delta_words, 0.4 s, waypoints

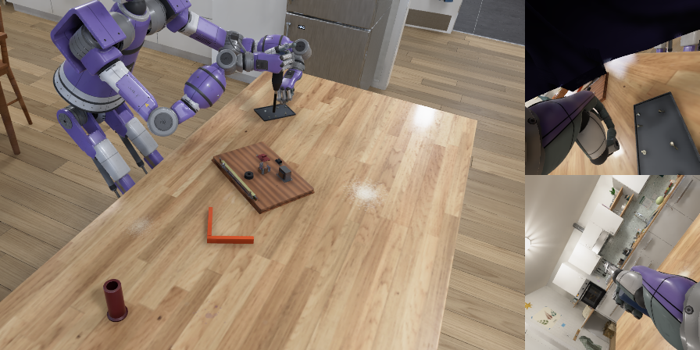R 145 609 1460, 75 -8 65, 65 -2 -76, 0, tips 67 95 80, 22 42 81, 5 40 79, -11 37 76. L 162 891 1603, 13 97 -18, 59 7 81, 0, tips 18 -40 106, 19 -53 107, 6 -45 63, -10 -43 55. Base. Camera 1717, 5 62 79, 100 -8 0

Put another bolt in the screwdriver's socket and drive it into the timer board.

R right 23 up 1 away 60 tipnear 1 ccw 4t498501500i500500494m500502495r500500496 L right 4 up 45 near 15 tipnear 6 cw 6 tipright 9t501497498i501503498m500500500r500501500 B500500500
